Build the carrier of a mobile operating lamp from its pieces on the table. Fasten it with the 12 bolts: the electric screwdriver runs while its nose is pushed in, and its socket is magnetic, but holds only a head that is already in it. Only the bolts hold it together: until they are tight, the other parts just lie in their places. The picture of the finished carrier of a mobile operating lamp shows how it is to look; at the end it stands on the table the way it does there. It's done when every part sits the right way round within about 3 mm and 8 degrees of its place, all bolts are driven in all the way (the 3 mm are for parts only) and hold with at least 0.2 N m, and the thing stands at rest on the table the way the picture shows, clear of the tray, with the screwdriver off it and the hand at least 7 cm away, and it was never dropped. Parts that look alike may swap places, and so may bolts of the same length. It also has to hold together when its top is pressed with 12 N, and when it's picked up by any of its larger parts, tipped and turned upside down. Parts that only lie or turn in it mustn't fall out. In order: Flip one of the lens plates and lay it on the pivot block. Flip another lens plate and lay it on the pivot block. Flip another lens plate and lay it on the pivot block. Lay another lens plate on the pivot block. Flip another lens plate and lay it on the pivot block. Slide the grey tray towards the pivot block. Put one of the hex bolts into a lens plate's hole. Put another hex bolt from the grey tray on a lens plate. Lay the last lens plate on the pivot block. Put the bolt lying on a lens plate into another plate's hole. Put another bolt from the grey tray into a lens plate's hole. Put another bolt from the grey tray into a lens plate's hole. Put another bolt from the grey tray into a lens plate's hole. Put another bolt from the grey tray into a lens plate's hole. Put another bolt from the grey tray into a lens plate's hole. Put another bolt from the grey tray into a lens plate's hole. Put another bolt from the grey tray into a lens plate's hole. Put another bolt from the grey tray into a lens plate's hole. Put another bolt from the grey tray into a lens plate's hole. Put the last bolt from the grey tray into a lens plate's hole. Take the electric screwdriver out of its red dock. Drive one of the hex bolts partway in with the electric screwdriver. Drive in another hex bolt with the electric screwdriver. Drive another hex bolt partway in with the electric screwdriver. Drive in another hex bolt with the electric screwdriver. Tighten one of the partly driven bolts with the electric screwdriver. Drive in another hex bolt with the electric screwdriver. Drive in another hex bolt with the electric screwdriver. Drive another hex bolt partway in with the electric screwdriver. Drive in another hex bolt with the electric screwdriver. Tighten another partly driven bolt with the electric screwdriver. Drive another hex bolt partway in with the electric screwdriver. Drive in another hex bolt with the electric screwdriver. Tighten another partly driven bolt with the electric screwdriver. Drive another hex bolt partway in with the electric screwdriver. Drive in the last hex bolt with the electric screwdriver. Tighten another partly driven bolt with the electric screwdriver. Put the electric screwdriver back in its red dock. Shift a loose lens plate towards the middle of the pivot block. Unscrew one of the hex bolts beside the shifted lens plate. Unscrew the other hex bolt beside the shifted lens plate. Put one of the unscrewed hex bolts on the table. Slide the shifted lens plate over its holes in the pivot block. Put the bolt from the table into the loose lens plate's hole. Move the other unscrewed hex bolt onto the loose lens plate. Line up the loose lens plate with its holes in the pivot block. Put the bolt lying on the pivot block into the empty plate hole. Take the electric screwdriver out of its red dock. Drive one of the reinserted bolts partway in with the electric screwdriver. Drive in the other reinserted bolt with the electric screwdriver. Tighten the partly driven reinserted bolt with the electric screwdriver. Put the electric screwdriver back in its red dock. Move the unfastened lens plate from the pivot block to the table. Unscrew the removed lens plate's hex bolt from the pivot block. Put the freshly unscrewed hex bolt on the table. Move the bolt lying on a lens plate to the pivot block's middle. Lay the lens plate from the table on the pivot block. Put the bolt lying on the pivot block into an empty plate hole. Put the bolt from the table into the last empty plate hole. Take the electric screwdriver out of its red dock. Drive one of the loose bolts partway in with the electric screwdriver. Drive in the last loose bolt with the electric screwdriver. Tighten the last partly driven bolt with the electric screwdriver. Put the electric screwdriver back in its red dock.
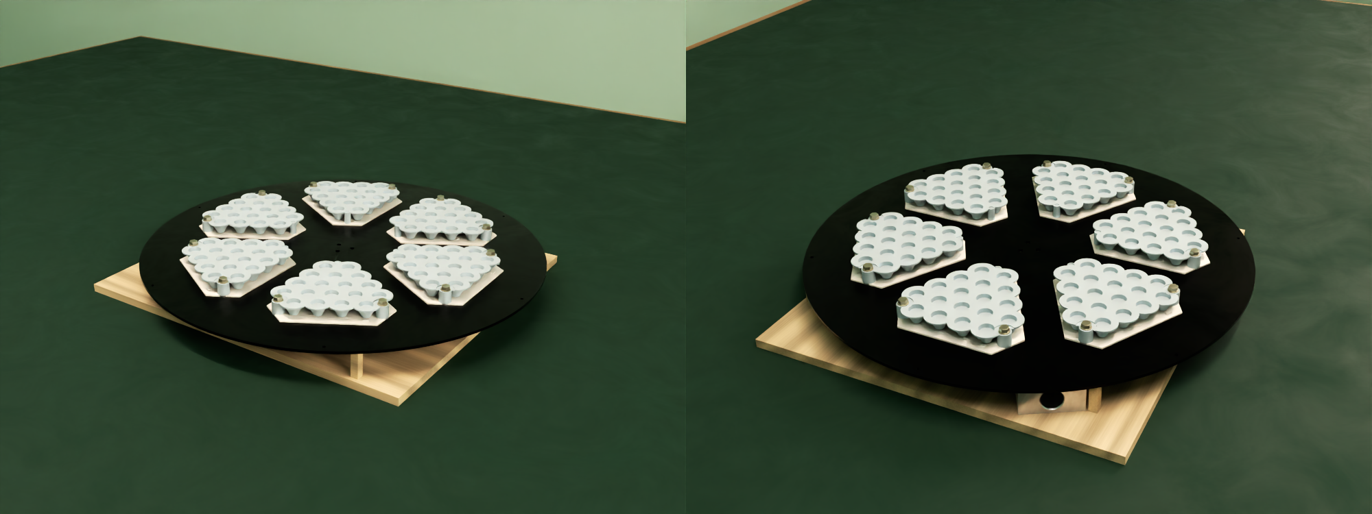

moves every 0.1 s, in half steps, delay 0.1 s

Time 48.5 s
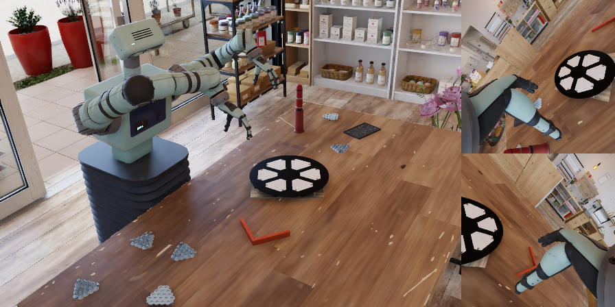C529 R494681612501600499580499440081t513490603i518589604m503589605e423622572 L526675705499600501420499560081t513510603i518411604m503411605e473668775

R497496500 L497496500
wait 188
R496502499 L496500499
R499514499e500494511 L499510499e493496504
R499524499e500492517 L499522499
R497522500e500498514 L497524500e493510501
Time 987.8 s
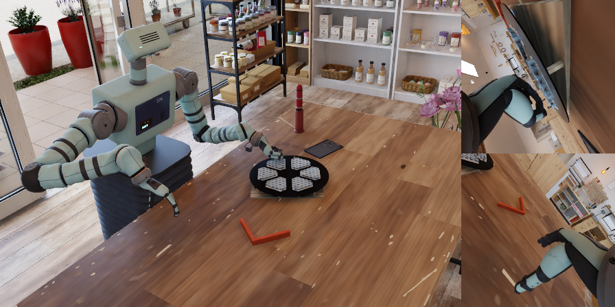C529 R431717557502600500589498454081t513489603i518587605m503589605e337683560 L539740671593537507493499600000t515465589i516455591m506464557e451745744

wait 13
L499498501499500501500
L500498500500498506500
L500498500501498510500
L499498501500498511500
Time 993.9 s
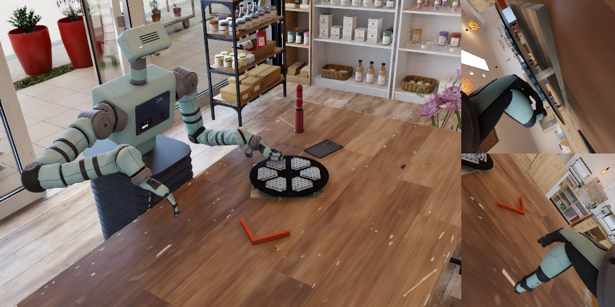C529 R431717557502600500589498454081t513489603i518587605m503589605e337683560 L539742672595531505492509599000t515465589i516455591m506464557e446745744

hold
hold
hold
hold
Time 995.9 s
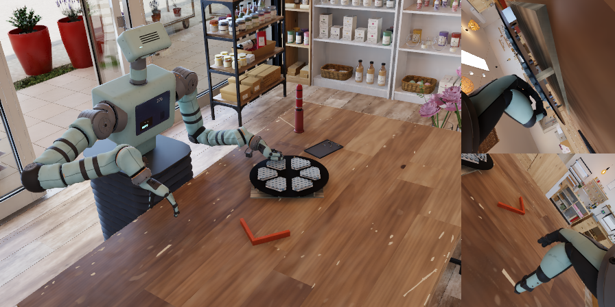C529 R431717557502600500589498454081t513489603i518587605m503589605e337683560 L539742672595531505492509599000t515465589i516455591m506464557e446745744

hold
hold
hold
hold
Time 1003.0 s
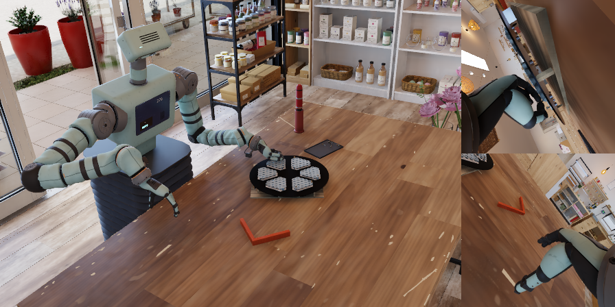C529 R431717557502600500589498454081t513489603i518587605m503589605e337683560 L538742672595531505492509599000t515469591i516453592m506464562e445745744

Lt500504500i499496500
L500496503
hold
hold
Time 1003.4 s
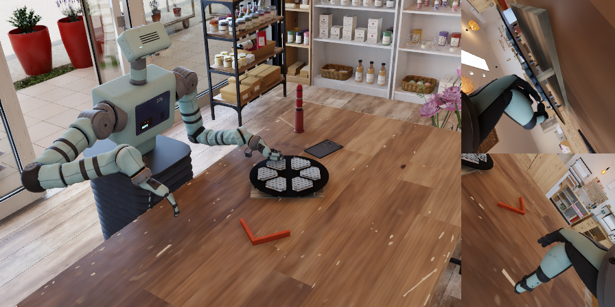C529 R431717557502600500589498454081t513489603i518587605m503589605e337683560 L538742672595531505492509599003t515472590i515449592m506464562e445745744

L497496503i500499500
L494496503
L492490500
L486482500
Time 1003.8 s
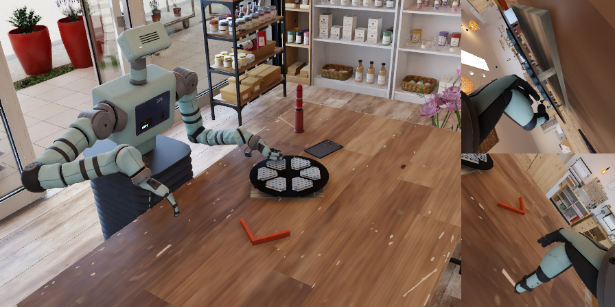C529 R431717557502600500589498454081t513489603i518587605m503589605e337683560 L538741672595531505492509599004t515473590i515448592m506464562e445745744

L484468501
L486448503
L489444503
L491452503
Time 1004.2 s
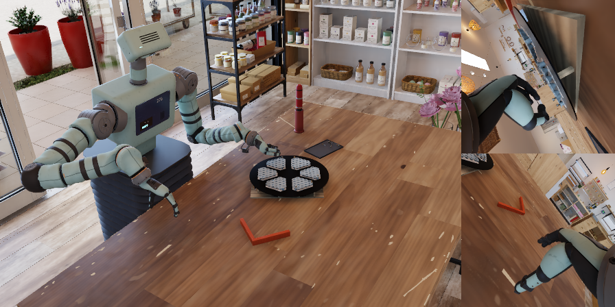C529 R431717557502600500589498454081t513489603i518587605m503589605e337683560 L534733672595531505492509599004t515473591i515448592m506464562e446745744

L496468504
hold
hold
hold
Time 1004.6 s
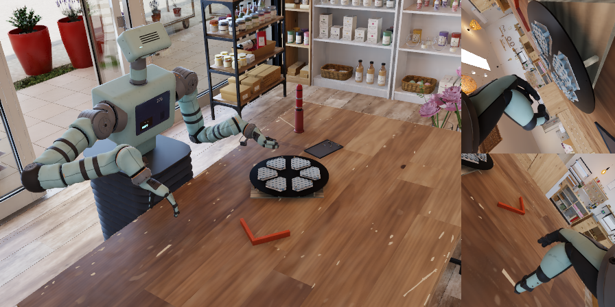C529 R431717557502600500589498454081t513489603i518587605m503589605e337683560 L534728672595531505492509599004t515473591i515448592m506464562e447745743

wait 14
L499496501
Le525490526
Le557472559
Le576458572
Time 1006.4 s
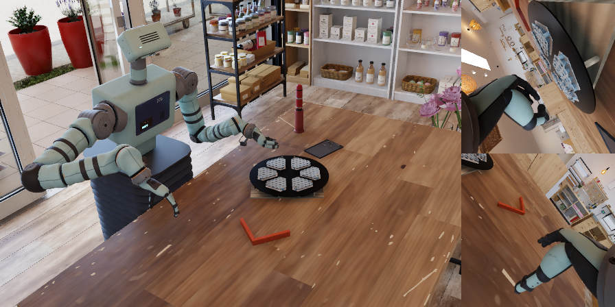C529 R431717557502600500589498454081t513489603i518587605m503589605e337683560 L533728672595531505491509599004t515473591i515448592m506464562e452743750

Le581448569
Le584440560
Le587430552
Le587424541
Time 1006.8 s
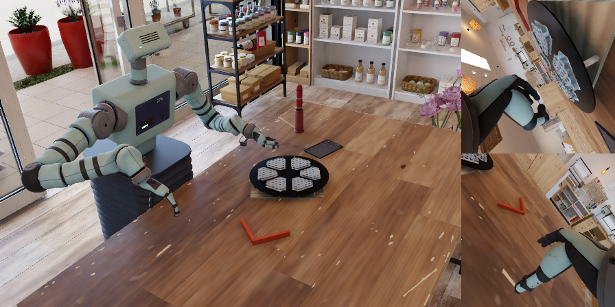C529 R431717557502600500589498454081t513489603i518587605m503589605e337684560 L534728672595530506491509599004t515473591i515448592m506464562e470730763

Le585418529
L500498500e582412518
Le579410507
L500498503e562424501
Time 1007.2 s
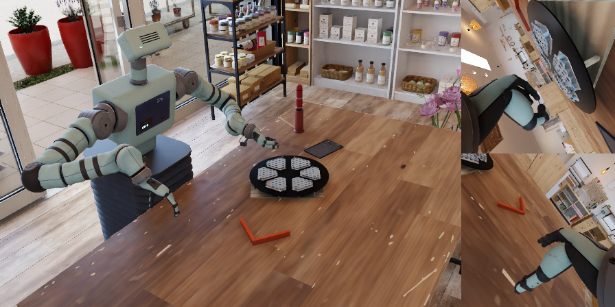C529 R431717557502600499589498454081t513489603i518587605m503589605e337683560 L534728672595530505492510599004t515473591i515448592m506464562e488711768

hold
hold
hold
hold
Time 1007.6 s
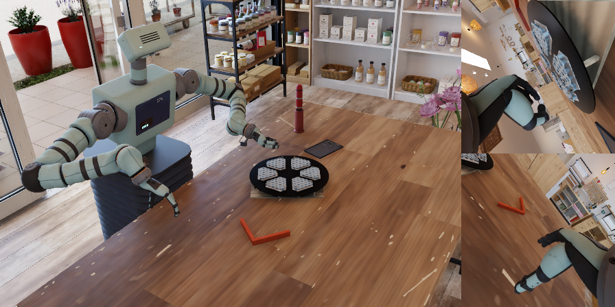C529 R431717557502600499589498454081t513489603i518587605m503589605e337683560 L534728672595531505492510599004t515473591i515448592m506464562e492706768

hold
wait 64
L500496503499498501500t500501500i500499500
L503498503499494504500
L507498507496486507500
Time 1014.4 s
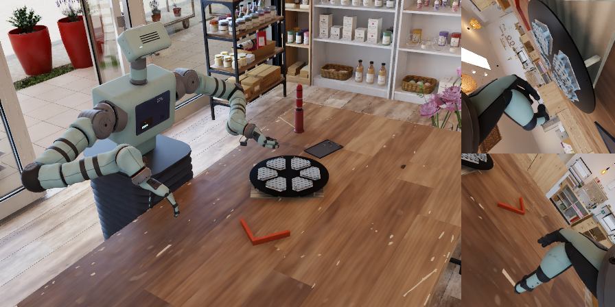C529 R431717557502600499589498454081t513489603i518587605m503589605e337683560 L534728672594532507489510599005t515473590i515447592m506464562e492707767

L513498510494478511500e500522483
L517500511493472515500
L521500513493470518500
L524500513493470518500
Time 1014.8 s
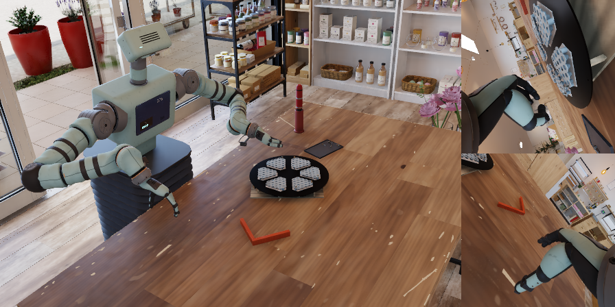C529 R431717557502600499589498454081t513489603i518587605m503589605e337683560 L539729675587543523469513594006t515474590i515447592m506464562e491713763

L521500513491470517500
L520498514491468517500
L522498514493468518500
L522498514493470518500e499528459
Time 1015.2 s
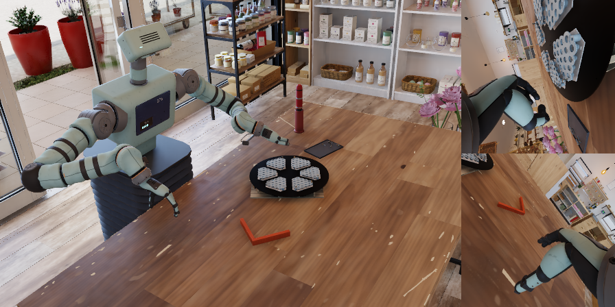C529 R431717557502600499589498454081t513489603i518587605m503589605e337683560 L544729679573557539446512583006t515474590i515447592m506464562e489721755

L524500516493468515500
L525500517493468515500
L527500516491470517500
L525500517490470515500
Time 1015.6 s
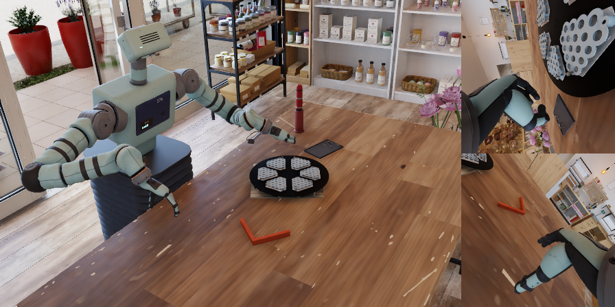C529 R431717557502600499589498454081t513489603i518587605m503589605e337683560 L550731683553568550426508567006t515474590i515447592m506464562e489726745

L522500517489468514500
L522498517487468513500e502510459
L524500519484470507500
L525500520483470505500
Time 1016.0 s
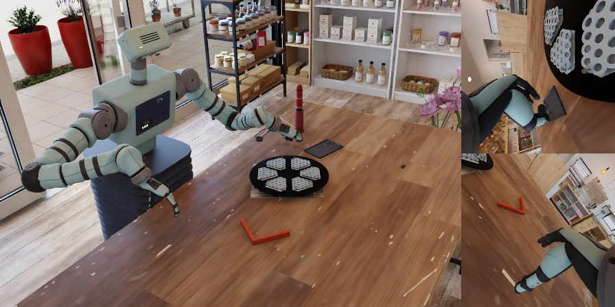C529 R431717557502600499589498454081t513489603i518587605m503589605e337683560 L555732687534578553412507547006t515474590i515447592m506464562e489729737

L524498521483470505500
L522498520482470504500
L524500519482468504500
L522502520482468504500
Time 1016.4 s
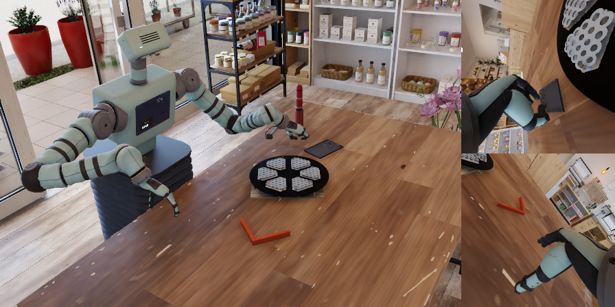C529 R431717557502600499589498454081t513489603i518587605m503589605e337683560 L560733692518586547403507523006t515474590i515447592m506464562e488731730

L521502519482470504500
L520502520482470504500
L521500521482470504500
L522500520483470505500e514490478
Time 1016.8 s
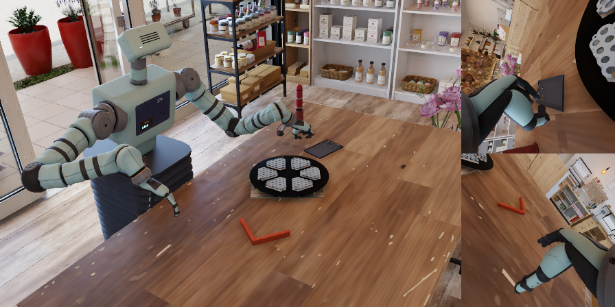C529 R431717557502600499589498454081t513489603i518587605m503589605e337683560 L565734696504593537400505499006t515474590i515447592m506464562e489730724

L522500520483470505500
L522502523483470503500
L524506521482470498500
L522508520482470496500
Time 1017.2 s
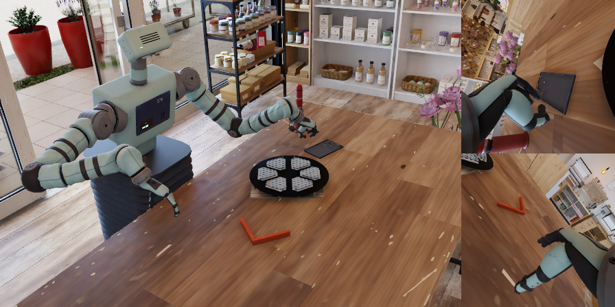C529 R431717557502600499589498454081t513489603i518587605m503589605e336683560 L570736701495597523403501475006t515474590i515447592m506464562e492728720

L520508520483470491500
L520510520483470489500
L520510523485470487500
L520510523486468489500
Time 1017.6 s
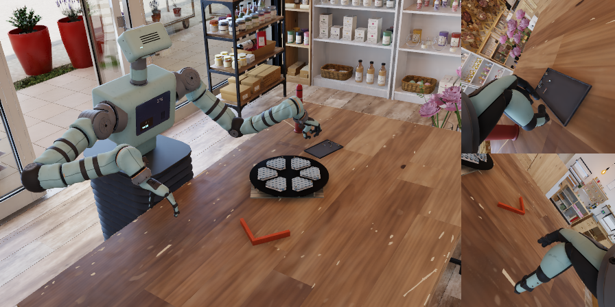C529 R431717557502600499589498454081t513489603i518587605m503589605e336683560 L574739705498600509412503453006t515474590i515447592m506464562e492728719

L520512520485468490500
L521512519483470489500e506492503
L521512519483470489500
L520512520483470489500
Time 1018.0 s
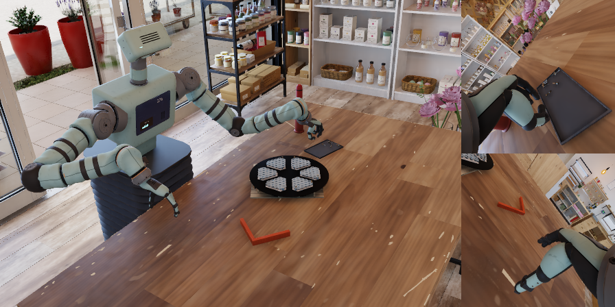C529 R431717557502600499589498454081t513489603i518587605m503589605e336683560 L579742709505600497426502432006t515474590i515447592m506464562e493727719

L518512519483470489500
L517512520485470490500
L515512519485470490500
L514510514487474490500
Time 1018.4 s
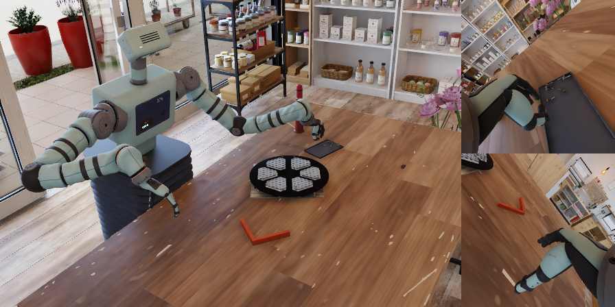C529 R431717557502600500589498454081t513489603i518587605m503589605e336683560 L583746713515598486444497417006t515474590i515447592m506464562e494726717

L510506510493482493500
L506502509496490496500
hold
hold
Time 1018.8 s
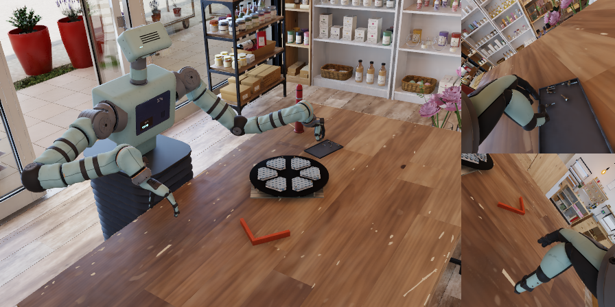C529 R431717557502600499589498454081t513489603i518587605m503589605e336683560 L585747714520597484452496413006t515474590i515447592m506464562e494725717

L499498501
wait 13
L499500501
L501502501499502499500
L503504500499504499500
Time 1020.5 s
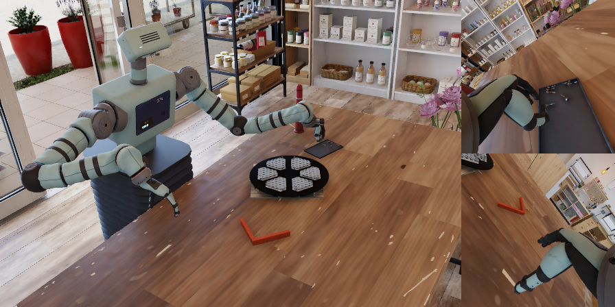C529 R431717557502600499589498454081t513489603i518587605m503589605e336683560 L585748714520597484451496413006t515474590i515447592m506464562e494725718

L504506499500506500500
L504506499500506500500
L504506499500506500500
L503506497
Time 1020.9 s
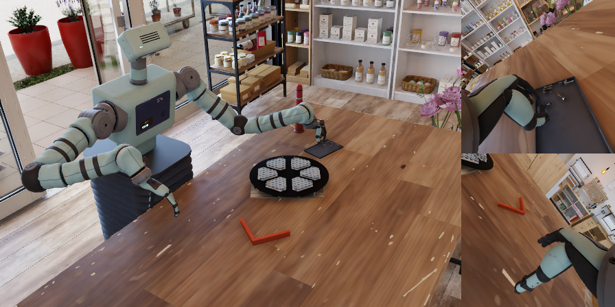C529 R431717557502600499589498454081t513489603i518587605m503589605e336683560 L586750714519597483447496415006t515474590i515447592m506464562e495725719

L501504499499504499500
L503504500499506499500
L501506501
L499508501500502500500
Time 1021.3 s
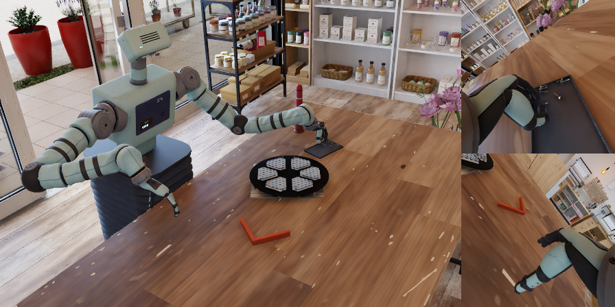C529 R431717557502600499589498454081t513489603i518587605m503589605e336683560 L587752713519597482445496417006t515474590i515447592m506464562e495725720

L499510501
L499508501
L499506501
L499508501
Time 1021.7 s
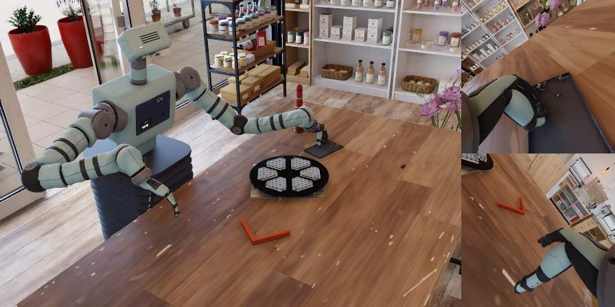C529 R431717557502600499589498454081t513489603i518587605m503589605e336683560 L587754713519597482444496417005t515474590i515447591m506464562e494726720

L499496501
hold
hold
hold
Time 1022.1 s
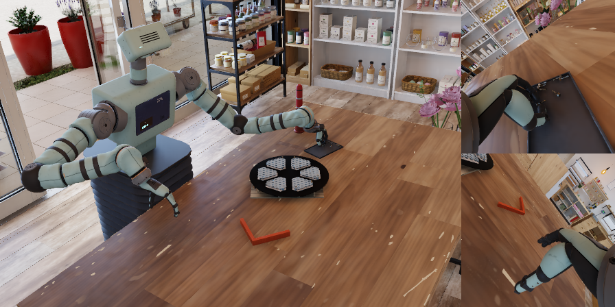C529 R431717557502600499589498454081t513489603i518587605m503589605e337683560 L587754713519597482444496417006t515474590i515447592m506464562e494726720

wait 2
L499498501
L499502501
L499504501
Lt500497499i500503499m500500499
Lt500495498i500505498m500500497
